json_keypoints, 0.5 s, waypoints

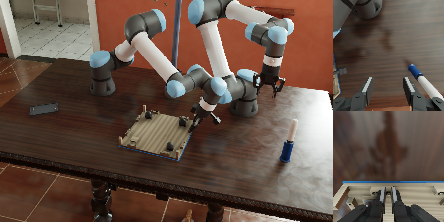R 351 190 46, -4 -37 -93, 100 -9 0, 11. L 329 504 276, 0 0 -100, 9 100 0, 56. Camera 1724 401 1075, -80 -20 -56, -25 97 1
{"right": {"points": [355.7, 234.8, 157.3, 335.8, 191.4, 46.1, 367.1, 188.6, 46.0]}, "left": {"points": [329.7, 504.0, 396.3, 332.6, 541.3, 276.2, 326.0, 465.9, 276.5]}}

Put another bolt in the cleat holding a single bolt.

{"right": {"points": [354.8, 233.4, 166.1, 335.6, 191.1, 54.3, 366.8, 188.3, 54.4]}, "left": {"points": [329.8, 504.0, 396.3, 332.7, 541.3, 276.2, 326.1, 465.9, 276.5]}}
